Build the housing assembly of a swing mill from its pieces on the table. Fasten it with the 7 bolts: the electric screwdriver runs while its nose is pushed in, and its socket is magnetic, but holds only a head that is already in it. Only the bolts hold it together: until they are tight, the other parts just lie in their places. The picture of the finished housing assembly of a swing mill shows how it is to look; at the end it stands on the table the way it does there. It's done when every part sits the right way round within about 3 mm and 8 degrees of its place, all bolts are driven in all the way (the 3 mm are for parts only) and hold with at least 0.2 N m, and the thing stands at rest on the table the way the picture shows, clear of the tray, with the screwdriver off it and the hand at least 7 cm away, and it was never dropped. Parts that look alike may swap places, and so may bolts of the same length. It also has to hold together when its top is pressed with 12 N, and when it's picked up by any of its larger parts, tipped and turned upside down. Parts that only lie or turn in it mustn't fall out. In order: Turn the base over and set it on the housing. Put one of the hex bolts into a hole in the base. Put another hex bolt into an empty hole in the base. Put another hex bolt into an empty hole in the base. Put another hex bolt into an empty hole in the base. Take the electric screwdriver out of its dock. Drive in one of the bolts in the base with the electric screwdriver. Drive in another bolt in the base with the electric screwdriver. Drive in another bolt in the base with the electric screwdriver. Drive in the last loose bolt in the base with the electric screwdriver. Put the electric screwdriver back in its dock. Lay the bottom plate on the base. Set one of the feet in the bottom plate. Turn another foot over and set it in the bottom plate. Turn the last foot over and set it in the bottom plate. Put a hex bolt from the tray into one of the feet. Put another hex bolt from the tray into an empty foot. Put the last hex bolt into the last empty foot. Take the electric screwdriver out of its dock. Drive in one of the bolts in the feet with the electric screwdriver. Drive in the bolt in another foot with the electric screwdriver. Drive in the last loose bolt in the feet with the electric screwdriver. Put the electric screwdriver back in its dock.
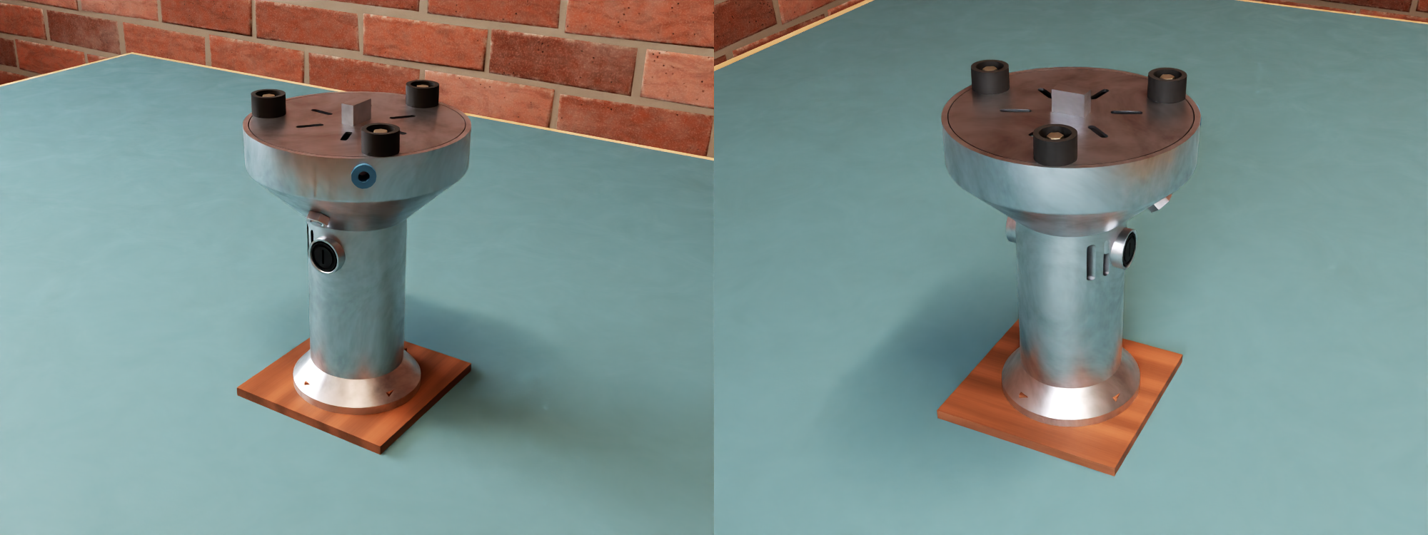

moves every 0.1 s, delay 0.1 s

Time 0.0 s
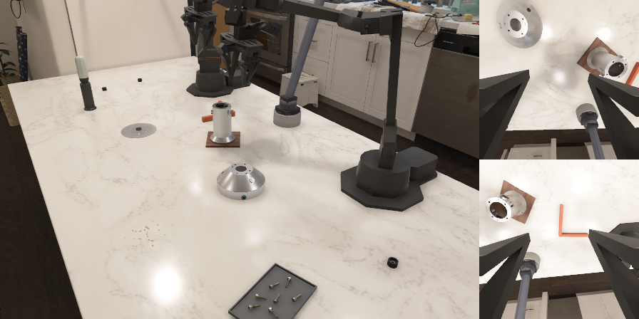C530 R474569561500600501446499584066 L502577492501600500446501584066

R500493502498500500500 L501493500501500502500
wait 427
L501490499501500503497
L501484498501500505500
L502483493502500507484
L504486484502501508500
L506495473501503509483
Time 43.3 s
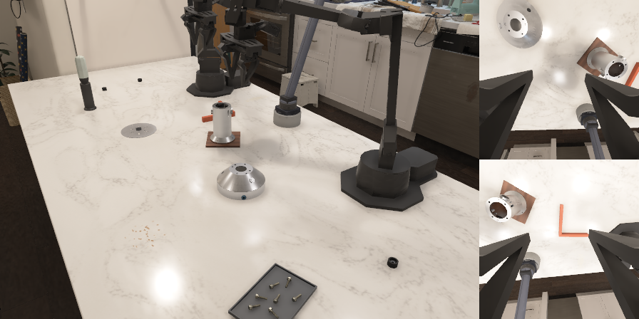C530 R474569561500600501446499584066 L502577492501600500446501584054

L508512463500505507500
L507527457499508506482
L506539456499509504500
L505545458499510503482
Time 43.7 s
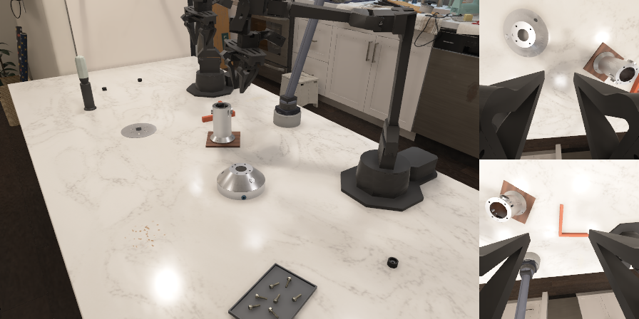C530 R474569561500600501446499584066 L503582483497600500451498587028

L505547461499511503500
L505551463498511502486
L505558466498512500500
L504560470499510497500
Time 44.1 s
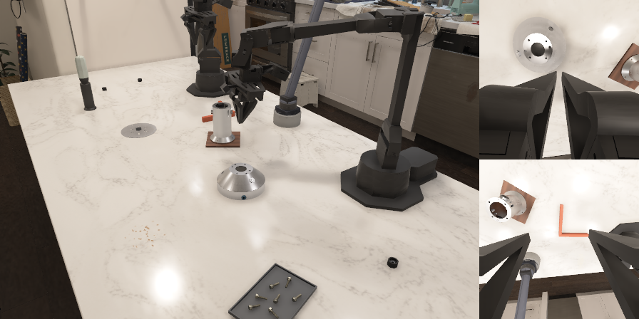C530 R474569561500600501446499584066 L504602470497600499465500594000

L503557475499508495500
L503547482500505494500
L502531488500502496500
L501517493500501497500
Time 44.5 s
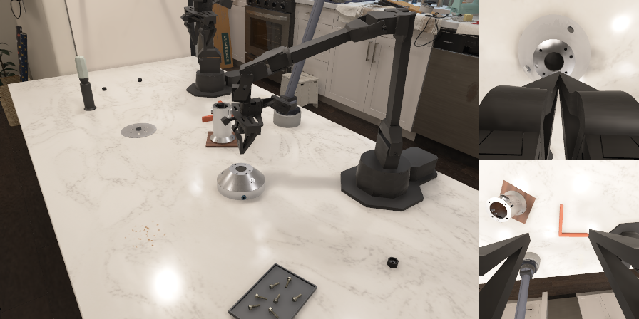C530 R474569561500600501446499584066 L505619463502600498473503596000

hold
hold
L499500499
hold
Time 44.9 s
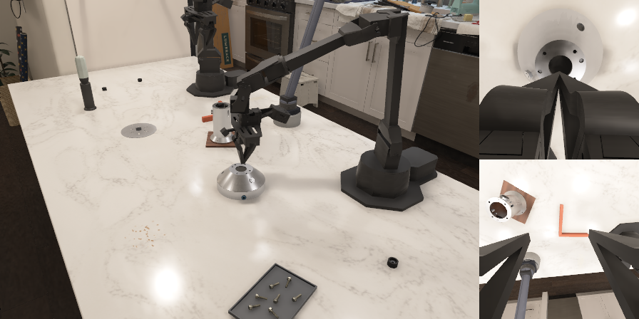C530 R474569561500600501446499584066 L506622462505600498474503596000

hold
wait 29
L497500500500500502500
L495502500499500503500
L493505500499500504500
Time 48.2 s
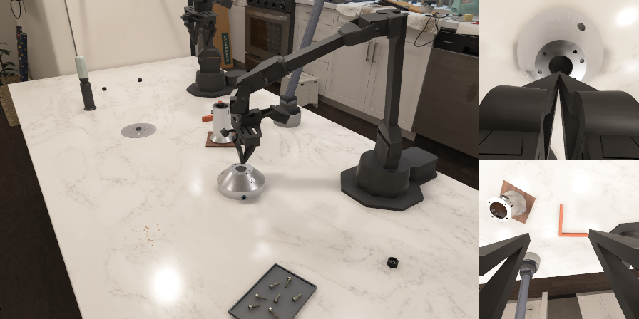C530 R474569561500600501446499584066 L505622462504600498474503596000

L493506499499500504500
L494506500500501504500
L496506500
L497506500
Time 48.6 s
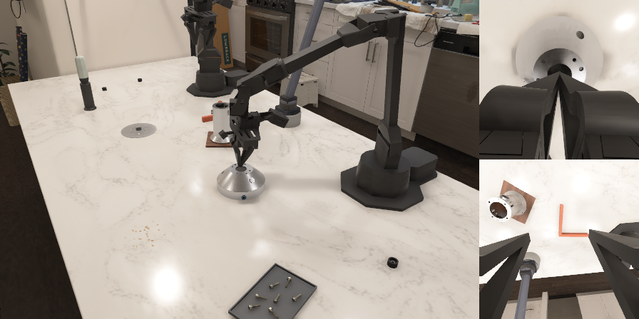C530 R474569561500600501446499584066 L504624462501600497474503596000

L499505500
L499505500500500501500
L500505499
L499506499
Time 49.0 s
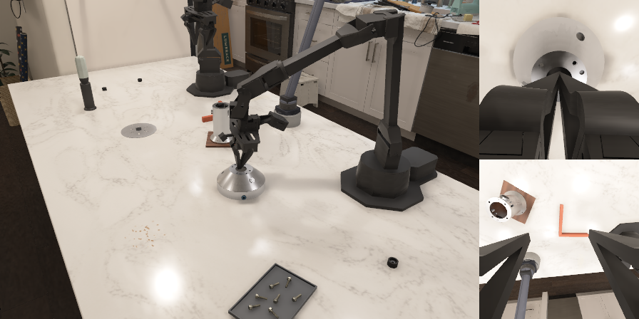C530 R474569561500600501446499584066 L504626462500600497474502597000

L500505499500500501500
L499504499
L499503499
L499502499
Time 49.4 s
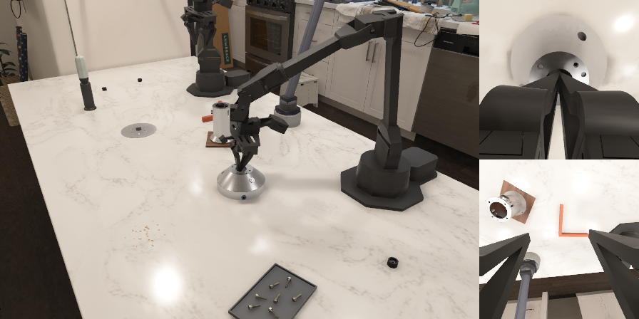C530 R474569561500600501446499584066 L504628462500600498474502597000

L500501499500500501500
hold
hold
hold
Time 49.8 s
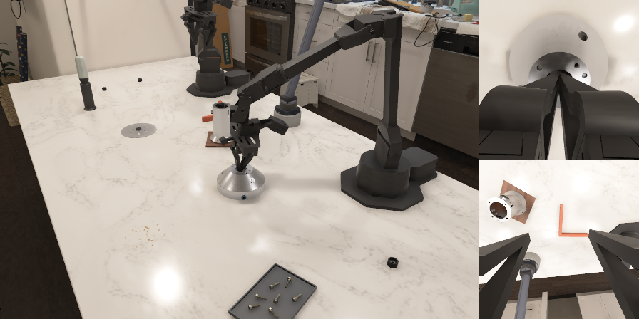C530 R474569561500600501446499584066 L504628462500600498474502597000

hold
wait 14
L498498500500500501516
L497495500500500502500
L496491500500500504500
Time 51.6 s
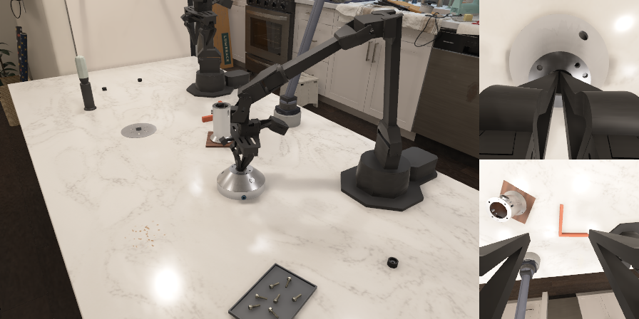C530 R474569561500600501446499584066 L504629462500600498474502597007

L494485500
L493479500500499506500
L493473500
L493467500
L493466500
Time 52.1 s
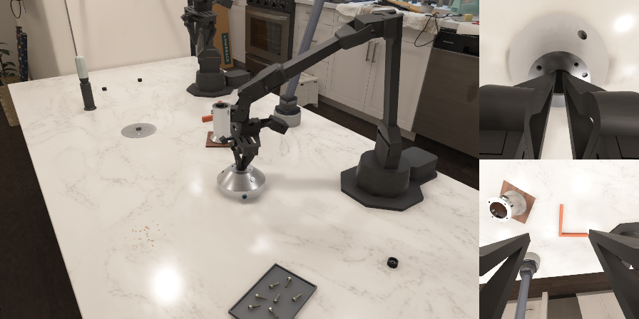C530 R474569561500600501446499584066 L504627462500600498474502596008

L493470500
L493475500
hold
L494480500
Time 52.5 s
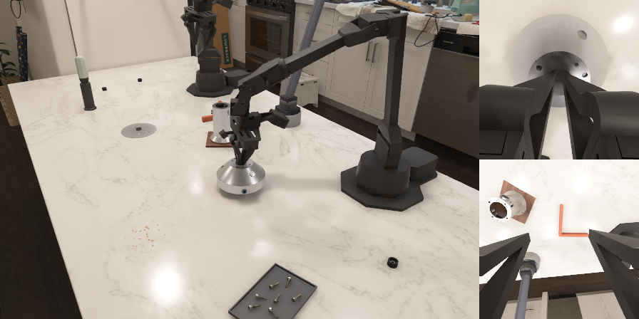C530 R474569561500600501446499584066 L504624462499600498474502596008

hold
hold
hold
L494482500
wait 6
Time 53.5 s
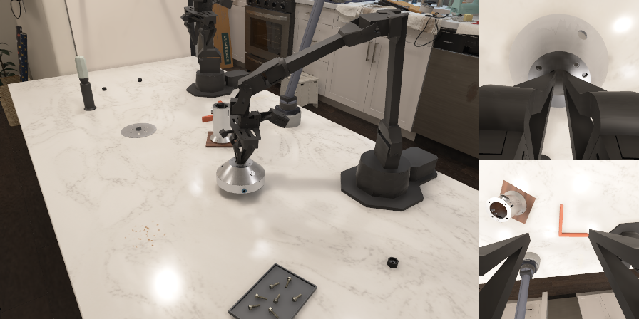C530 R474569561500600501446499584066 L504623462499600498474502596008

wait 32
R499490500496500499500 L495481500
R498486498494501499490 L495478501
R496479492489503494500 L495469501502498507500
R492470483481506488488 L494459502504496509500
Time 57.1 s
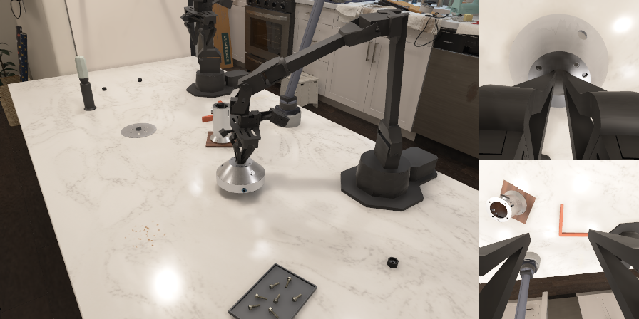C530 R474569561500600501446499584061 L504623462499600498474502596008

R488467475474510480500 L492450505512491512500
R484467469471513474492 L490446509520485514500
R482469466470516471500 L487443513528480515500
R480474465472519469492 L484442517534477515500
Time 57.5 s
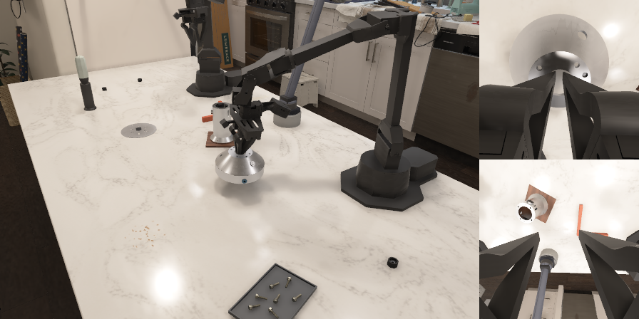C530 R471565553516597482455523586041 L503615463494600507466492594008

R480477464473521468500 L481442520537477514500
R480477463474523467493 L479442522540478514500
R479483462477525467500 L477447525541479511500
R478492459480526466500 L475455527543480508500
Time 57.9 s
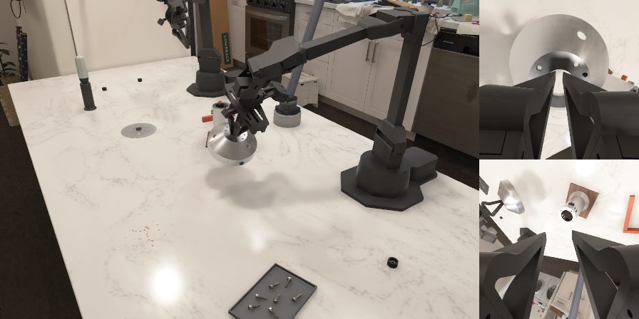C530 R465563539542576450491558581026 L498602470477587544446451569008

R477498458483528466500 L475459529544482505500
R476501457485529466500 L474461530545484503500
R476504456487530466500 L472463531545485502500
R478503457489530466500 L470461533545486501500
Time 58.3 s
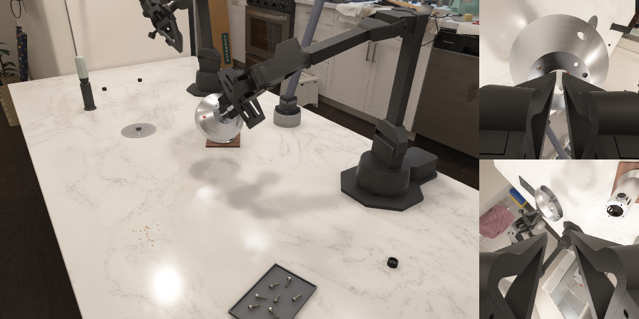C530 R459562528547551428530567568026 L491592478464563569440428534007

R481501457490527470500 L469461534546487501500
R486499458492522475500 L469463537546489500500
R493498464493515483500 L469465537542492500500
R498496474 L469468537534495501500
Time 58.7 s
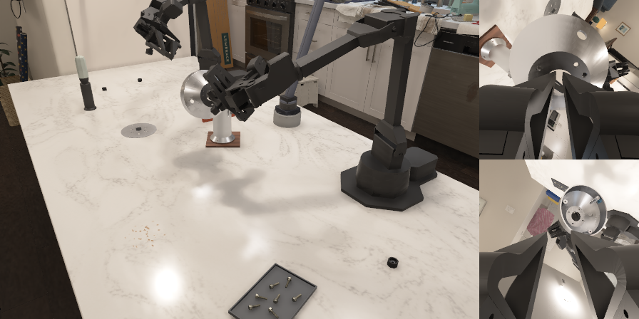C530 R453564514536529411568557546026 L482582488452526584438423488007

R500491483 L474474532524498502500
L481479524514500504500
L488484514
L494487507
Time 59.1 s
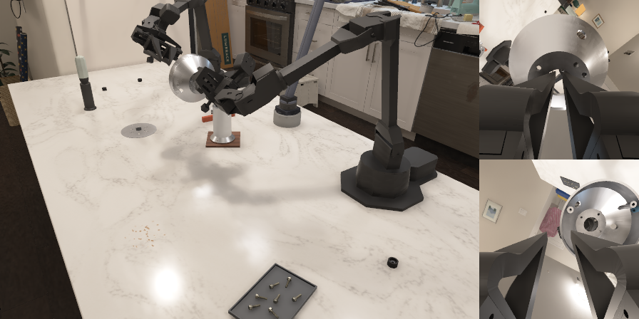C530 R452566508532524408575552540026 L474576498449501586438431464008

hold
hold
hold
hold
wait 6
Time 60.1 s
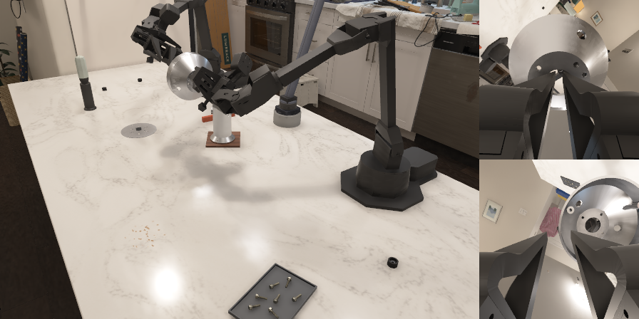C530 R452566507532524408575553540026 L473576500449499586438431463008

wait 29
R502489498
R504490494497500500500
R506492488497499501500
R509493482
R510494479497499502500
